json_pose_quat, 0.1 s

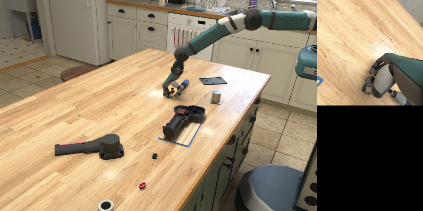R 664 272 7, -45 2 -90, 89 9 -44, 8, tips 17 29 108, 18 59 107, 7 44 69. Base. Camera 85 1429 653, 44 -76 -47, -85 -52 4
{"arm": {"position": [0.664, 0.272, 0.007], "rotation": [0.177, -0.658, -0.717, 0.146], "gripper": 0.008, "thumb": [0.017, 0.029, 0.108], "index": [0.018, 0.059, 0.107], "middle": [0.007, 0.044, 0.069]}, "base": [0.000, 0.000, 0.000]}

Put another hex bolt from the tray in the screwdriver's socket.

{"arm": {"position": [0.664, 0.272, 0.006], "rotation": [0.176, -0.658, -0.717, 0.146], "gripper": 0.005, "thumb": [0.017, 0.033, 0.107], "index": [0.018, 0.060, 0.108], "middle": [0.007, 0.045, 0.071]}, "base": [0.000, 0.000, -0.001]}
